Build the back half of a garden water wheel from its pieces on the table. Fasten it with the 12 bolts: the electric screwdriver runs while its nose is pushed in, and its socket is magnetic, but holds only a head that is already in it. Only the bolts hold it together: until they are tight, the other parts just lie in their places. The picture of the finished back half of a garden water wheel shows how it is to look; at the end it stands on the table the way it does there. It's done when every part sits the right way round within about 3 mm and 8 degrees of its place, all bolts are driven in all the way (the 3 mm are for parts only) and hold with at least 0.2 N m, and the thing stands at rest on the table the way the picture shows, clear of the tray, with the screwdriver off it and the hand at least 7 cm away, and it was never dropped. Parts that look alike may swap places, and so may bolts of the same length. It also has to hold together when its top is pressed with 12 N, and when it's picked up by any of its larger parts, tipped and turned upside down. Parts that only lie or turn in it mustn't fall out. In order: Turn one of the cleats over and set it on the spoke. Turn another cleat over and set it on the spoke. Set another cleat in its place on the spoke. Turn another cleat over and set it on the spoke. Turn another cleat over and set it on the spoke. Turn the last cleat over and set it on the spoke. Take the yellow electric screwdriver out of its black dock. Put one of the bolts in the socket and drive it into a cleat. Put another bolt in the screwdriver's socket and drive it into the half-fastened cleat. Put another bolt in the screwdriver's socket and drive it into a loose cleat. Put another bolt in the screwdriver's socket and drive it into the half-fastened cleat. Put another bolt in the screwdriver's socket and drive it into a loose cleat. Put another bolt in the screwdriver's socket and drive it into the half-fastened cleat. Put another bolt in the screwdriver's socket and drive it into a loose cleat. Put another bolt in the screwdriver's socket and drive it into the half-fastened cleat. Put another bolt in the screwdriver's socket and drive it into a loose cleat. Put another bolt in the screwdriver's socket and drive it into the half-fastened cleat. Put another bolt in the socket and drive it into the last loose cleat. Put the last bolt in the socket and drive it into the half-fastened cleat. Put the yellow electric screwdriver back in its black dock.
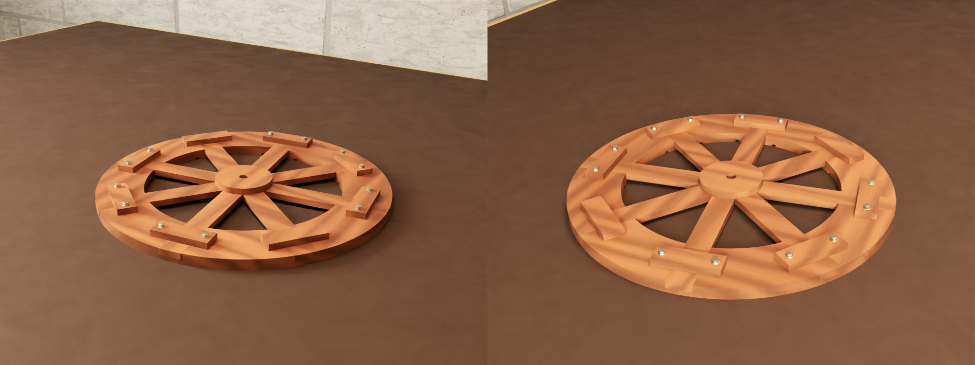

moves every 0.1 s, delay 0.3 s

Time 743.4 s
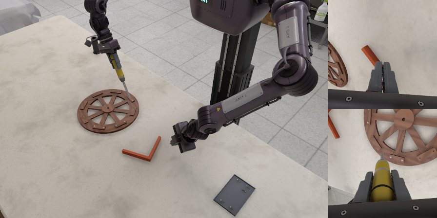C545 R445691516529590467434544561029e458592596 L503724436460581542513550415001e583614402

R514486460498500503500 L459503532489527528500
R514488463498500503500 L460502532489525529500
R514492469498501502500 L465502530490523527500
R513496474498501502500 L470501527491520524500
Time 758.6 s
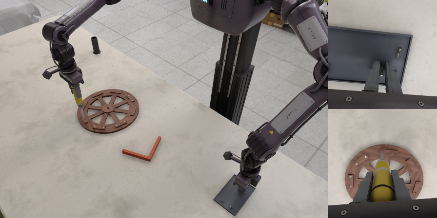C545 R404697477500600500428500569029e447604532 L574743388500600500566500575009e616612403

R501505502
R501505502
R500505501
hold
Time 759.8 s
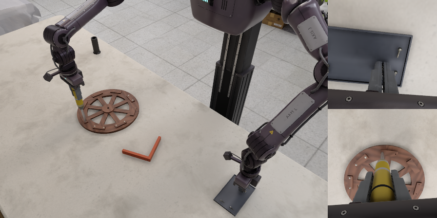C545 R404699476501600501428500569029e448606529 L574743389500600500566500575001e616612403

R501504502 L499486501
L500490501
R502504502
hold
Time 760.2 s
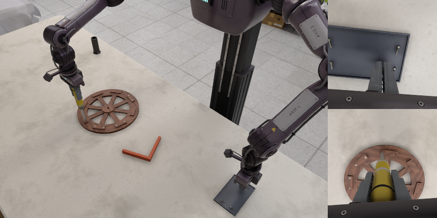C545 R404699476500600501428500569029e448606529 L574739388500600500566500575001e618610403

L499499501
hold
hold
hold
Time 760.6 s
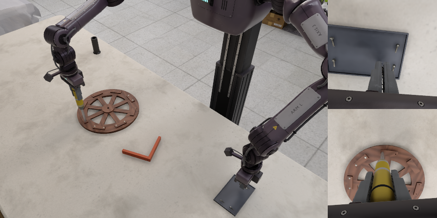C545 R405699476500600501428499569029e448606530 L574737388500600500566500575001e619609403

R501504502
hold
hold
R501504502
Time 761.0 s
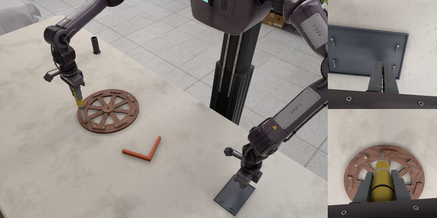C545 R405700476500600501428499569029e448606530 L574737388500600500566500575001e619609403

R501505502
hold
hold
hold
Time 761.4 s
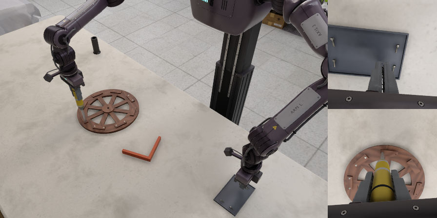C545 R404700476500600501428500569029e449606529 L574737388500600500566500575001e619609403

hold
R501504503
hold
hold
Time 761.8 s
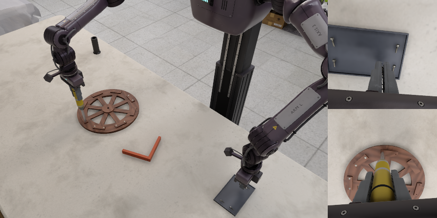C545 R404700476500600501428500569029e449606529 L574737388500600500566500575001e619609403

R502504502
hold
hold
hold
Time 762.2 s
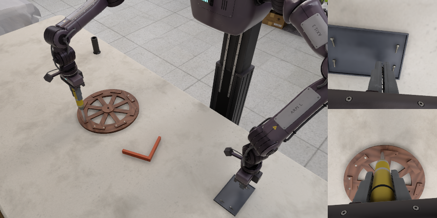C545 R405700476500600501428500569029e448606530 L574737388500600500566500575001e619609403

hold
hold
hold
hold
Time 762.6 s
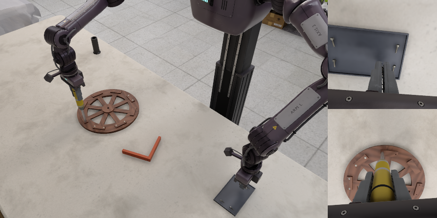C545 R405700476500600501428499569029e448606530 L574737388500600500566500575001e619609403

hold
R501504502
hold
hold
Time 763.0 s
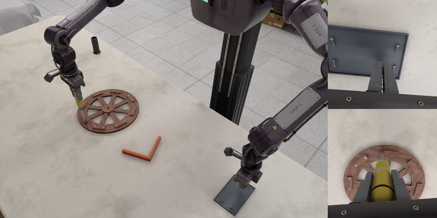C545 R405700476500600501428499569029e448606530 L574737388500600500566500575001e619609403

R501503502
hold
hold
hold
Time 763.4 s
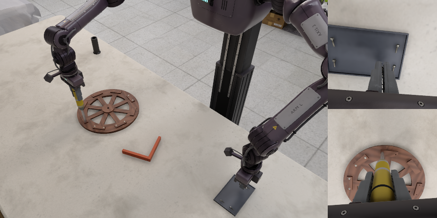C545 R404700476500600501428500569029e449606529 L574737388500600500566500575001e619609403

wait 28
R499502507497500499500 L497498504501503501500
R496500514493500498500 L492497507501508502500
R494501520490500496500 L482494513502516505500
R492503523487500495500 L471489521503525507500
R492505524487500495500 L463486526504532509500e487496495
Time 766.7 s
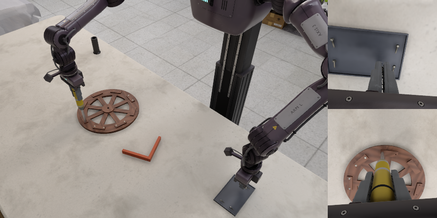C545 R404700478502600498428503569029e447606535 L573737389499600501569500573001e619609403

R492507523487500496500 L458486530505536510500
R493508522488500496500 L456487531504538511500
R493508520488500496500 L456489532503539512500
R495502515491500497500 L456491532502538514500
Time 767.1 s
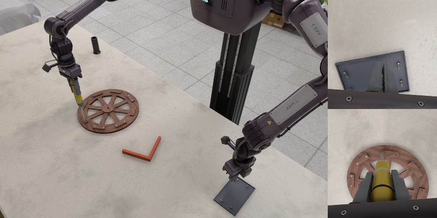C545 R401700486510597476429524566029e446608550 L559732398490599508592506540001e615607401

R498493509495500499500 L456492532501537516500
R505488503 L456491531499537518500e474502497
R513487500e499495515 L458491532499537519500
R523486497499500499500 L459492533498537519500
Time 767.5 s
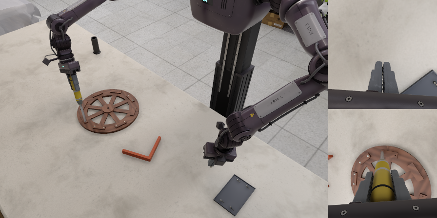C545 R397703493516590460431540560029e447609555 L540728413480596521596524484001e607608400

R532483495 L459493532496536520500
R541481494500500499500 L457495531495534522500
R546479493 L456497531494533524500
R547479491500499499500 L457499531493533525500
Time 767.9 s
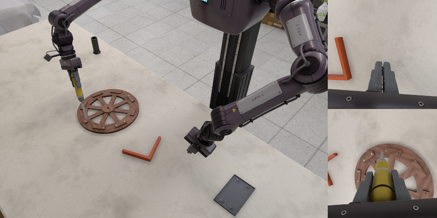C545 R404697493517590459431540560029e448607567 L520725427469589534562546436001e594609399

R546479490501499498500 L458499529493532525500
R547480490 L458499529492531526500
R548482492e502493511 L458500531491529528500
R547485492500500499500 L458501532489528529500
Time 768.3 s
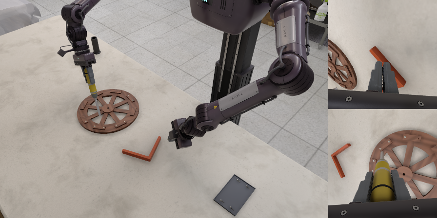C545 R423689490517590460431540560029e451604578 L500724440459580544504550414001e580614403

R546486491 L458502532488526529500
R541490492500499499500 L459501529489524528500
R535494493 L464502526491522526500
R525500493500500499500 L474502518493516520500
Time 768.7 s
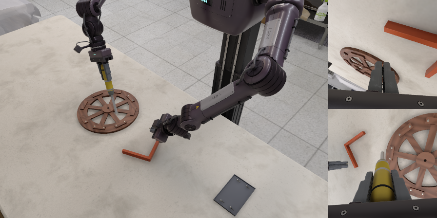C545 R443682486518590461432540561029e452602582 L481724453450568554448527419001e566620412

R516505494 L486501511495510513500
R510506496 L495500505497505507500
R506505498
R503503499
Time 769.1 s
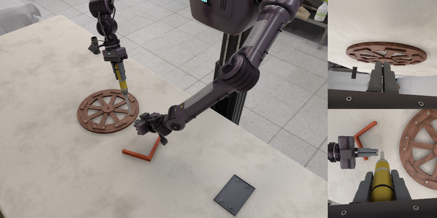C545 R455681483519590461432541561029e452604581 L466726463446557562423495437001e556627423

hold
hold
hold
hold
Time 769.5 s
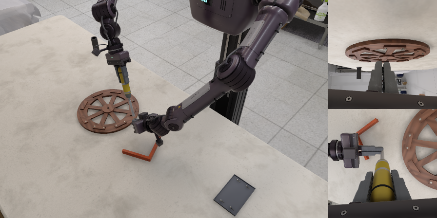C545 R457684482520590461432541561029e452605581 L466726464445556562421490439001e556627423

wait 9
R501500499
R501502498
R501503498
R501502499500499501500
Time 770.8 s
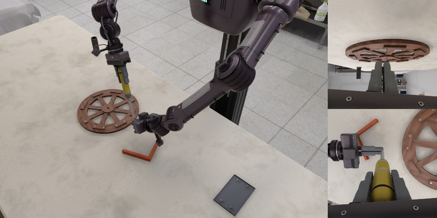C545 R457684481520590461432541561029e452605581 L466726464445556562421491439001e556627423

R502500500498490504500
R502500500495480509500
R502500500493470514500
R503500501492461517500
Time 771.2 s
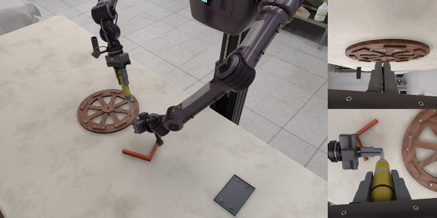C545 R457686481520590461427540556029e452606580 L465726464445556562421491439001e556627423

R503499500491458519500e497496496
R503500500491458519500
R502500500492464516500
R502500501495474511500
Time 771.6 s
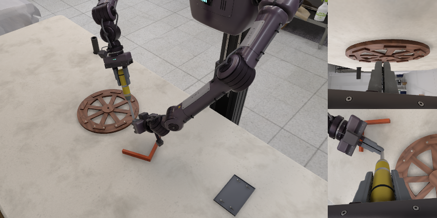C545 R457686481519590461403522504029e451604579 L466726464445556562421491439001e556627423

R502500500501501500500
R502500500506528488500
R501500500509541482500
R501500500510545481500
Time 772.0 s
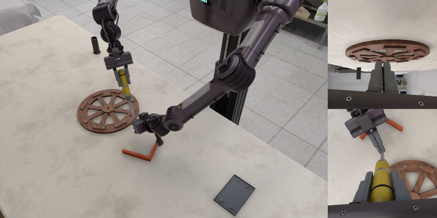C545 R457686481519590461404508473029e451604579 L466726464445557562421491439001e556627423

R501501500510545481500e500503497
R500500501509544481500
R500500501508537484500
R501500500506527489500
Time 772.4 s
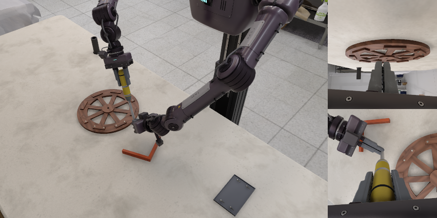C545 R457687481519590461414535538029e451605579 L466726464445556562421491439001e556627423

R501499500504515494500
hold
hold
hold
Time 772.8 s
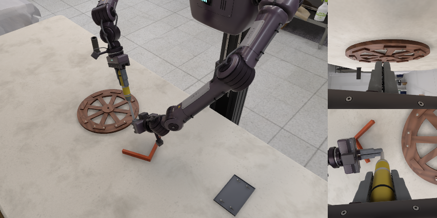C545 R457687481520590461445543571029e452606580 L465726464445556562421491439001e556627423

hold
R502499501499497502500
R502499500498490505500
R503498500496481509500
R503498500494471513500
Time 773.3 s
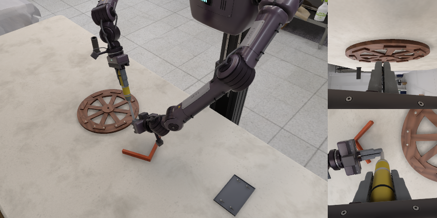C545 R457687481520590461444543571029e452606580 L465726464445556562421491439001e556627423

R502498499493465516500
R502498499493463516500
R502498500493468514500
R503498500496482508500
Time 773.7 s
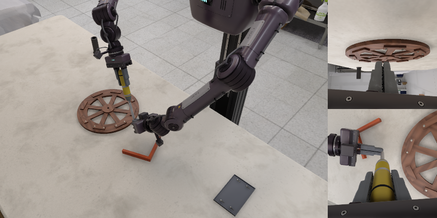C545 R457687481519590461414535538029e452606580 L466726464445556562421491439001e556627423

hold
R502498500500499500500
hold
hold
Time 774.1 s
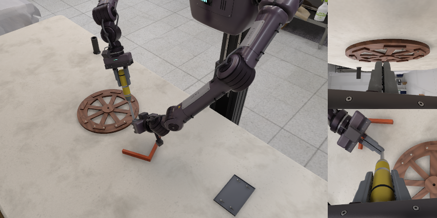C545 R457686481519590461403524509029e451605579 L466726464445556562421491439001e556627423

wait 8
L501499500500500500515
L501499500500500500508
hold
hold
hold
L502499501
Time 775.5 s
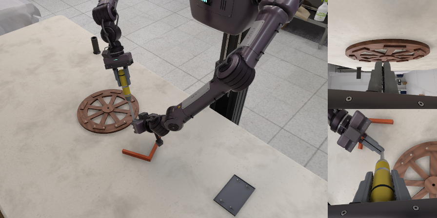C545 R457686480519590461403524509029e451605579 L465726464445556562421491439004e556627423

hold
hold
R501498501 L503499499
R500495502 L505497497
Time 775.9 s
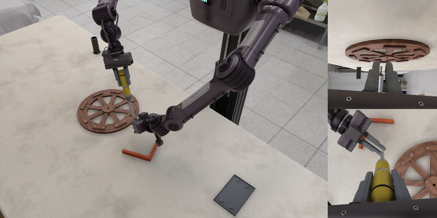C545 R457686481519590462403524509029e451605579 L465726464445556562421491439009e556627423

R495493504501502500500 L509495493501499498500
R486491507503507499500 L516494487502496495500
R474491508506512498500e496494495 L524493480504490490500
R459494507509518498500 L533493475507484482500
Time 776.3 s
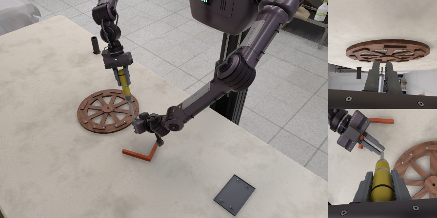C545 R457685481519590462403524509029e451605580 L467725463445556562421491439009e557626421

R450499506511522498500 L539494473509480476500
R448502507511524498500 L544496472510477473500
R449502507511524499500 L547497472511475472500
R452502507511524500500 L548497473511473473500
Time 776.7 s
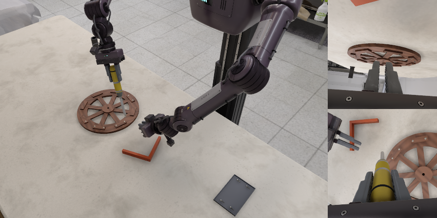C545 R445683484515593467407525528029e450603578 L476723456446561558431507428009e564621413

R453503506510525501500 L547498473509472474500
R451506506509525502500 L546501472508471475500
R453509506508523502500 L545502472508469476500
R463511505507518502500 L545502472507468477500
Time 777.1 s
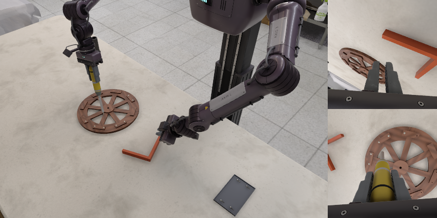C545 R419685487507598481428518567029e446605564 L498722442455575548480544412009e584612401

R476509503505513502500 L546502471506468477500
R490506502 L546503470505468478500
R498503502500502501500 L545504471504467480500
L545504472502465482500
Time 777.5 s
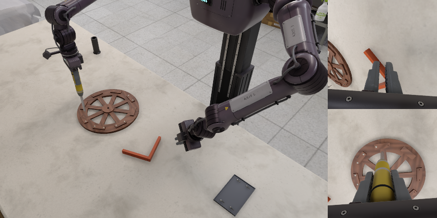C545 R402689489501600490450509586029e445605553 L515722431462584538531551420009e596609399

L547505473501464482500
R502499500 L547506471501464483500
L545507470501464485500
L545511471499464486500
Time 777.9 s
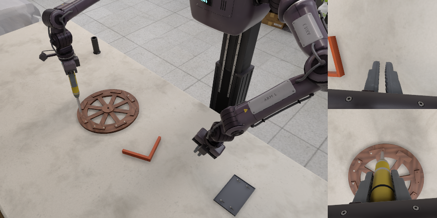C545 R399692489499600492455507589029e445606550 L537724416474593525584535458009e612606400

L544513473498464487500e511499503
L544512474496463488500
L543512474495464490500
L543513475495466491500
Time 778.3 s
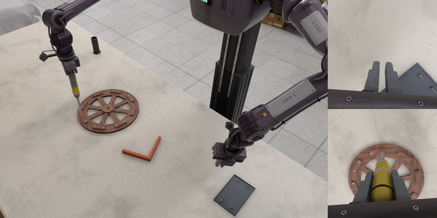C545 R399692489499600492455507589029e445606550 L557728404485598514598514511009e620605402

L538514478496471492500
L526513485497480494500
L515512492498488496500
L506508498
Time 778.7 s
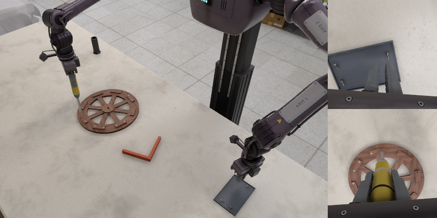C545 R399692489499600492455507589029e445606550 L574733393494600503584503555009e624605403

L501503501500499500500
hold
L501500501
L501500501
